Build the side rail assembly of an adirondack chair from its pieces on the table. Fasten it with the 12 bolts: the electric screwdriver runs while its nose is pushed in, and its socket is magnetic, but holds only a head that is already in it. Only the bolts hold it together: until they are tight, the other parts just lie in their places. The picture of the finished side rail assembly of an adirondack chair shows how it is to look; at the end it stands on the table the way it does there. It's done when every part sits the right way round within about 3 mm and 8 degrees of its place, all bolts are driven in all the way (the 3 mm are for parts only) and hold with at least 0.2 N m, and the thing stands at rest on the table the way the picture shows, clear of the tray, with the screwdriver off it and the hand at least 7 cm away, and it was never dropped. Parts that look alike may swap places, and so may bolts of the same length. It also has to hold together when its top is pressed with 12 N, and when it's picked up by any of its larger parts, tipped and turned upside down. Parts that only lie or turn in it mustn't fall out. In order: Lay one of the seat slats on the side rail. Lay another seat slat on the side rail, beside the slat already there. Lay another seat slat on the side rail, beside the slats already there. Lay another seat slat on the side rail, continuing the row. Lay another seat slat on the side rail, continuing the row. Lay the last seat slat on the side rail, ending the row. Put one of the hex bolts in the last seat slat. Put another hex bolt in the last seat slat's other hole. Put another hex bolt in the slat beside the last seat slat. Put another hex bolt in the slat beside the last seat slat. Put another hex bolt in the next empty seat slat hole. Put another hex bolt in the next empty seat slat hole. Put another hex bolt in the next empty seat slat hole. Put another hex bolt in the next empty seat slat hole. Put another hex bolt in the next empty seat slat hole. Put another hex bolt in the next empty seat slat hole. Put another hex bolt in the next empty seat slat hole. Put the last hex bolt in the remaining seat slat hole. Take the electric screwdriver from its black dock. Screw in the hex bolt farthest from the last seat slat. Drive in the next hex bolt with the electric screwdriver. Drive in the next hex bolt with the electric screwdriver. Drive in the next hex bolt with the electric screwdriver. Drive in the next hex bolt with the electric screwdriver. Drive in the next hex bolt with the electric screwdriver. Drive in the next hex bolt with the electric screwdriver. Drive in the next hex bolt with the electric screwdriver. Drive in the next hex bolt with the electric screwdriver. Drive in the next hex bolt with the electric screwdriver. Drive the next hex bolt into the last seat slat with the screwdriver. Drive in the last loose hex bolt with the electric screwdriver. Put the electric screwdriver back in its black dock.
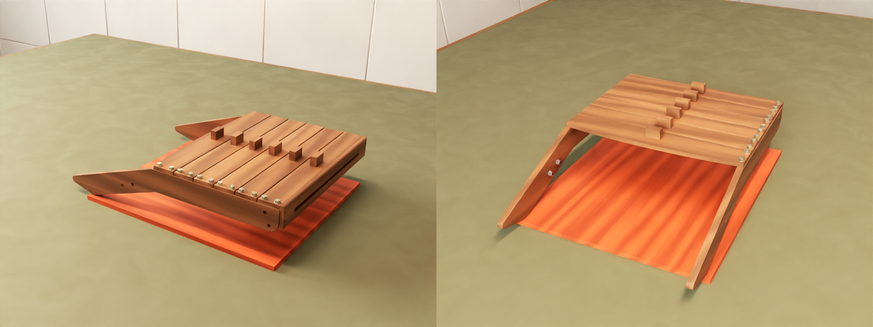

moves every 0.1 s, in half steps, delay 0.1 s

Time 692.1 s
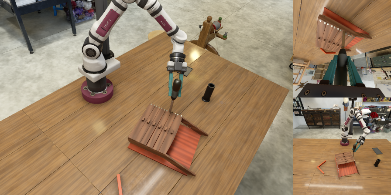C546 R541657408498570428600501498029

R501498513491500500500
R500502516488500500500
R498502517487500501500
R501502518487500501500
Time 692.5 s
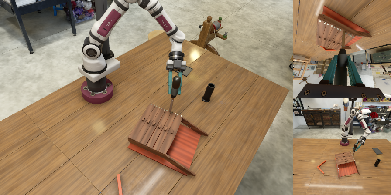C546 R541656411498562422600501498029

R501504518485500502500
R501504518484500500500
R499504519484500500500
R501504518485500502500
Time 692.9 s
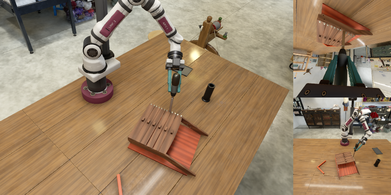C546 R541657415498551414600501498029

R500504516487500501500
R500506516486500499500
R501504513488500500500
R501504511491500500500
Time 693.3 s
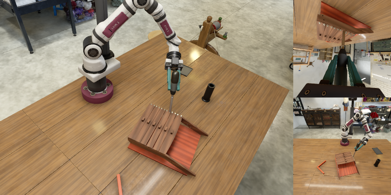C546 R541657419498539408600501498029

R500500509493500499500
R500496504495500498500
R502490499500500500500
R501482493504500500500
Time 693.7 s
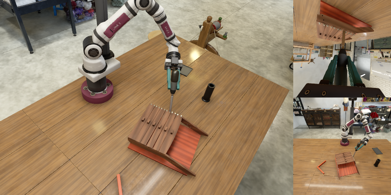C546 R541657420497535406600501497029

R501480486512500500500
R503482477519500501500
R505484465532500500500
R508484454543500499500
